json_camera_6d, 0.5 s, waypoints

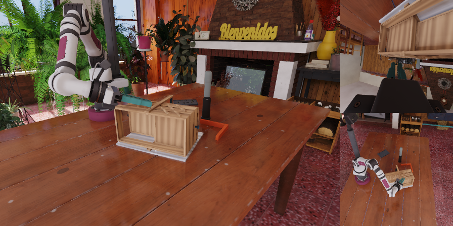R -73 -32 653, 87 19 44, -37 -33 87, 6. Camera 395, -1 -93 -36
{"arm": {"position": [-0.073, -0.032, 0.653], "rotation": [-0.316, 0.923, 0.220, -0.368, -0.333, 0.868], "gripper": 0.006}}

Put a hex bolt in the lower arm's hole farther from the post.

{"arm": {"position": [-0.043, -0.032, 0.651], "rotation": [-0.317, 0.923, 0.220, -0.366, -0.333, 0.869], "gripper": 0.000}}
